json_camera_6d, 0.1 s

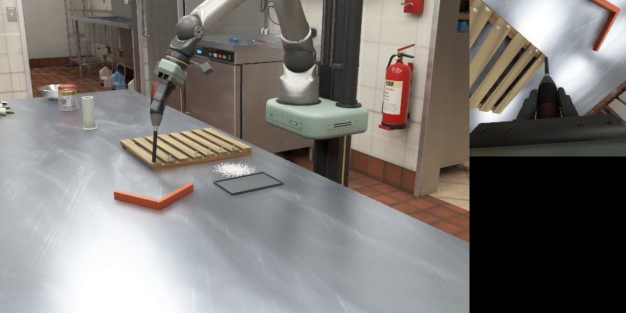R -205 -131 1394, -39 92 2, -16 -4 -99, 35. Base. Camera 455, 0 -95 -30
{"arm": {"position": [-0.205, -0.131, 1.394], "rotation": [0.908, 0.388, -0.162, -0.158, -0.042, -0.987], "gripper": 0.035}, "base": [0.000, 0.000, 0.000]}

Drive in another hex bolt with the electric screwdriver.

{"arm": {"position": [-0.202, -0.132, 1.414], "rotation": [0.901, 0.382, -0.203, -0.158, -0.146, -0.977], "gripper": 0.025}, "base": [0.000, 0.000, 0.000]}
